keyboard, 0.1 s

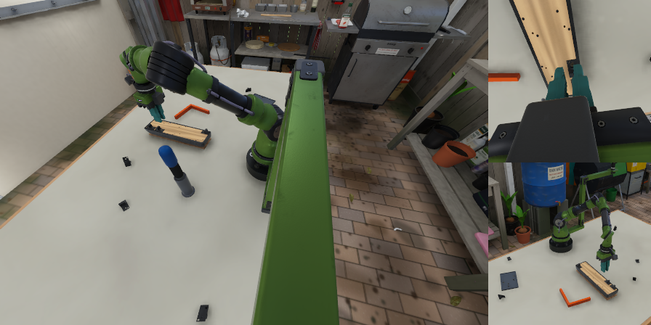R -356 419 573, -5 100 2, -33 1 -94, 13. Camera 540, 0 78 62, 100 0 0

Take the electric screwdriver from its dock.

> r5
